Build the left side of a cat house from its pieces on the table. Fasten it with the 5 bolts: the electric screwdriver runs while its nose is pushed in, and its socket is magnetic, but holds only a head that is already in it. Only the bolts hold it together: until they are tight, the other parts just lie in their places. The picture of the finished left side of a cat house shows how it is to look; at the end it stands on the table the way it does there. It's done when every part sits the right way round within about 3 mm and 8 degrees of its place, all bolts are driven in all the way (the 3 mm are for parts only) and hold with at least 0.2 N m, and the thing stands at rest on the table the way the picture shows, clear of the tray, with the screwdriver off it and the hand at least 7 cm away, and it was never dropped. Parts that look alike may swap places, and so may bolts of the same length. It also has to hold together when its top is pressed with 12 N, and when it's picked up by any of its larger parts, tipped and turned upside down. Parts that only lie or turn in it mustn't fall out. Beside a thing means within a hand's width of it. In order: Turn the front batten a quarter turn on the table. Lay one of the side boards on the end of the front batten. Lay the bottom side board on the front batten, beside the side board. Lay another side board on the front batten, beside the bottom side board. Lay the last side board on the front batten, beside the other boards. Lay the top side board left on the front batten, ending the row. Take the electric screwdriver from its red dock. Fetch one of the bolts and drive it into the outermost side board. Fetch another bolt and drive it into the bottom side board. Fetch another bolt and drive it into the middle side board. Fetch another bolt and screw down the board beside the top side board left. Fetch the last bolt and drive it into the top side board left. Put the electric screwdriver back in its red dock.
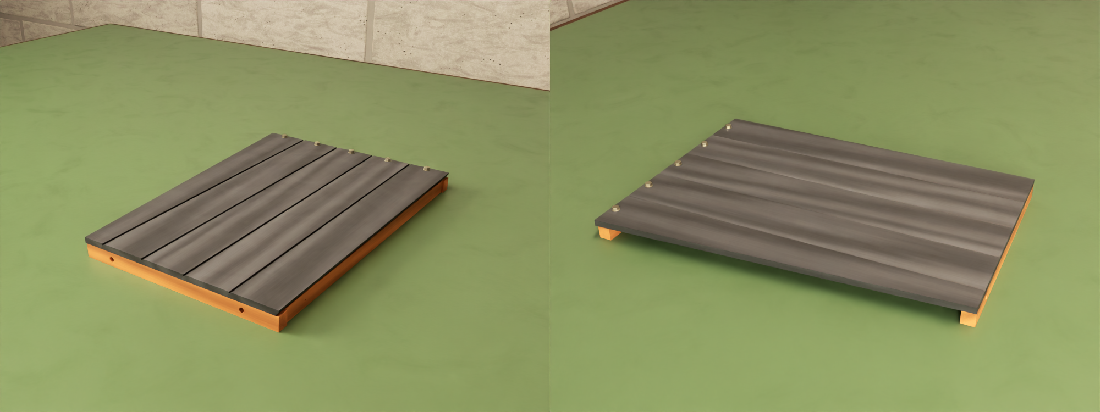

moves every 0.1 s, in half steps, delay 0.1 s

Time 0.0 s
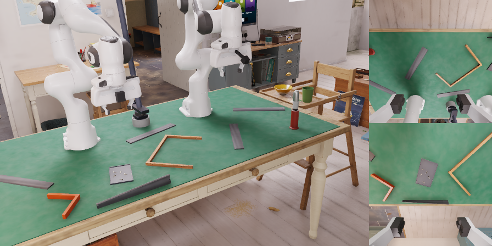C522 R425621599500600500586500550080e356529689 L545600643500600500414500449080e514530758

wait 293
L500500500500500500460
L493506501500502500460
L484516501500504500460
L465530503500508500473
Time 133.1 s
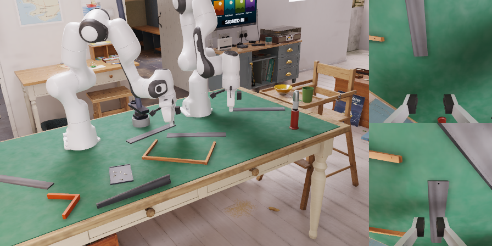C522 R476677691509599494511505599025e398543663 L552660696500600498513502599039e508529766

R567514508509500513532 L565472518
R550508506507498508500 L547478514
R530506503505500504500 L530486508
R515502501 L514492502
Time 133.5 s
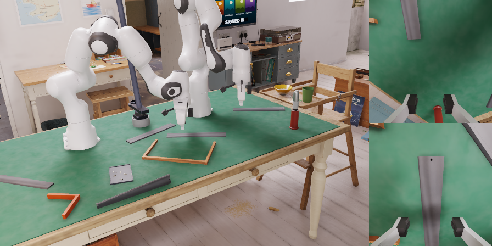C522 R488680692500600500510500600064e408553655 L564655700500600499514501599039e508529769

hold
hold
hold
L500500500
hold
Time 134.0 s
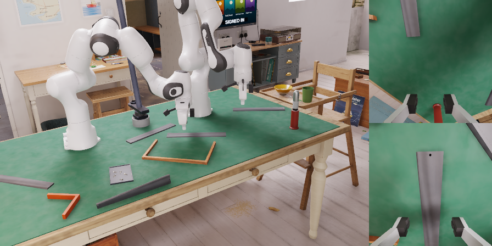C522 R489680692500600500510500599064e409554655 L565654700500600499513501599039e508529769

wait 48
R500500500500500500496 L500500500500500500496
R502506501 L499502497500494500500
R506514501497498501500 L498506495501486503500
R512528499496496500497 L495510487500470504496
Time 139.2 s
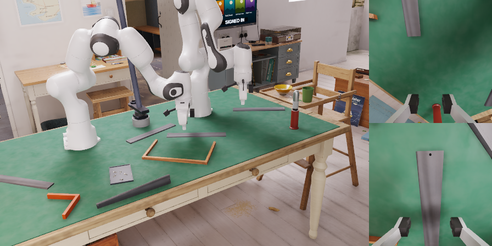C522 R490681692500600500510500599060e410554655 L565655699500600499510501599035e509529769

R515542501495496502500 L493516479502454505500
R512546499496498500500 L489520472503442508496
R504538500 L490522471502436510500
R500526500498500499500 L489520468503434508496
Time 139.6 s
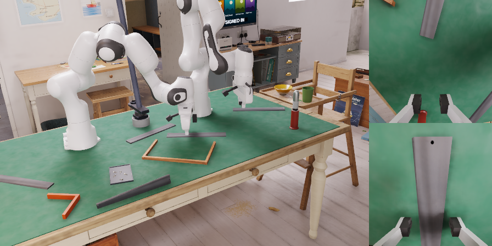C522 R492689692499600497508503600057e415560656 L564658695495600500475499597027e513529764

R499516502 L490522471505434509500
L490522471506434510496
R500502500 L490522471506434510500
L489520472506434510496
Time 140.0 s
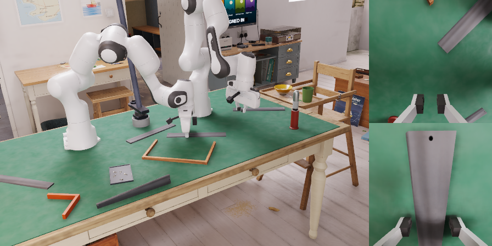C522 R492692692499600496508504600057e417562656 L562663688488599500432492572019e519530758

L486520478508434511500
L484518483511436510496
L478518490511436510500
L476516499513436511497
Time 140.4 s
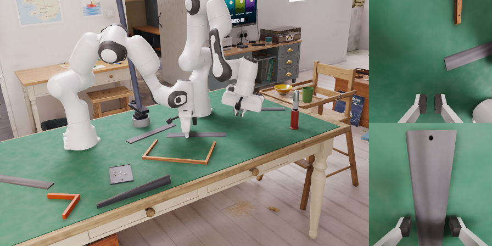C522 R492692692500600496508504600057e417562656 L559667684481598499406482531011e524532752

L474518508514436511500
L473516514515436510497
L470516517515436510500
L469516518517436510500
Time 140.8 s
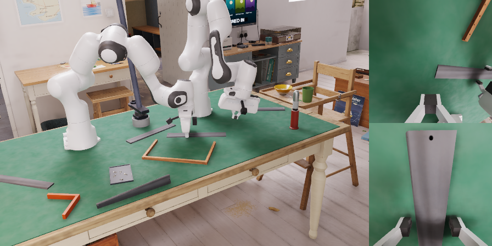C522 R492692692500600496508504600057e417562656 L553670686474597499405474481000e525533750

L468516520519436511500
L469514518520438510500
L469514518520438510500
L469516518522438510500
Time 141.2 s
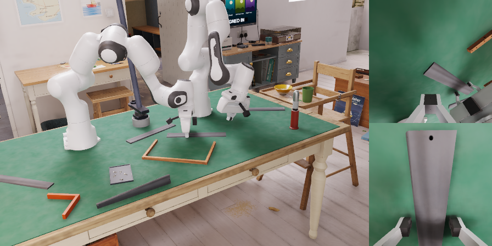C522 R492692692500600496508504600057e417562656 L546674690468595498428474436000e524533750

L469516518523438511500
L469516518523440511500
L470518517523440511500
L473528514519448511500
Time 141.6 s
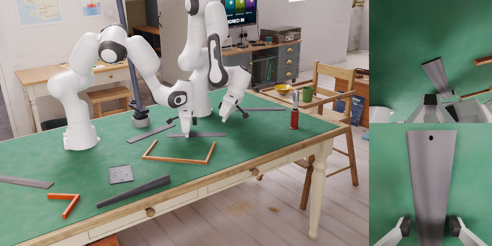C522 R492692692500600496508504600057e417562656 L540677694461592497467483407000e524533749

L480540508514462509500
L488540506509480504500e538520467
L495534502
L498520499500500500500
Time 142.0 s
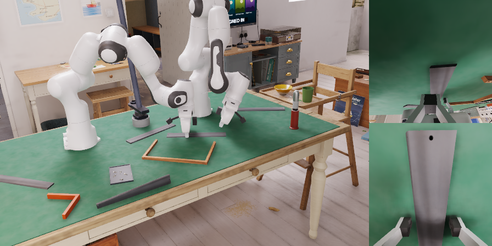C522 R492692692500600496508504600057e417562656 L536685696458590496492491401000e529536743

hold
L501500498
hold
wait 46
R501502498 L501504498
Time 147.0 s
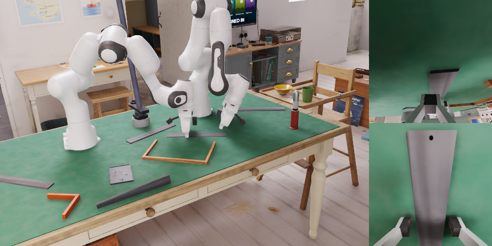C522 R492692692500600496508504600057e417562656 L536687695458590496491491401000e532538741

R501504498 L502510496
R501504498 L503514495500498500500
R500504500 L503514493
L503512495
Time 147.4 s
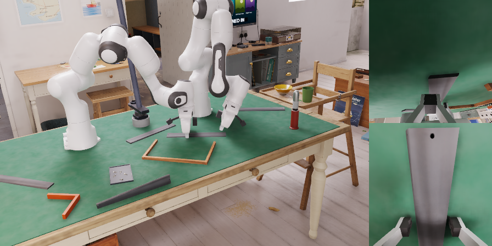C522 R492693692500600496508504600057e418562656 L536689694458590495492491401000e534539739

R498502499 L501510498
L501506498
R500502500
hold
